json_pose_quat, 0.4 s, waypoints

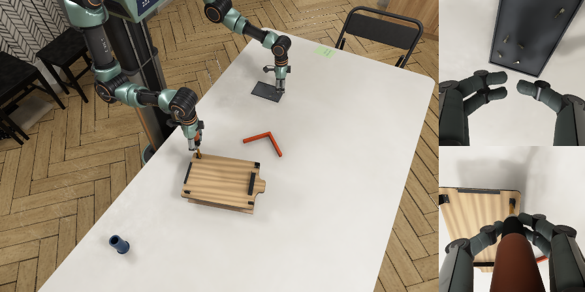R 398 -265 203, 1 6 -100, -42 91 5, 18, tips 0 -18 145, 12 16 146, -12 18 146. L 517 282 51, 15 -4 -99, -30 95 -8, 11, tips 0 15 130, 12 -14 131, -12 -13 131. Base. Camera 828 -720 1088, -32 45 -83, 86 52 -5
{"right": {"position": [0.398, -0.265, 0.203], "rotation": [0.009, -0.215, 0.976, 0.030], "gripper": 0.018, "thumb": [0.000, -0.018, 0.145], "index": [0.012, 0.016, 0.146], "middle": [-0.012, 0.018, 0.146]}, "left": {"position": [0.517, 0.282, 0.051], "rotation": [0.071, -0.155, 0.985, -0.029], "gripper": 0.011, "thumb": [0.000, 0.015, 0.130], "index": [0.012, -0.014, 0.131], "middle": [-0.012, -0.013, 0.131]}, "base": [0.000, 0.000, 0.000]}

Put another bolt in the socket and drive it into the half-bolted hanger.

{"right": {"position": [0.399, -0.265, 0.209], "gripper": 0.004, "thumb": [0.000, 0.013, 0.129], "index": [0.012, -0.007, 0.136], "middle": [-0.012, -0.010, 0.132]}, "left": {"gripper": 0.012}}
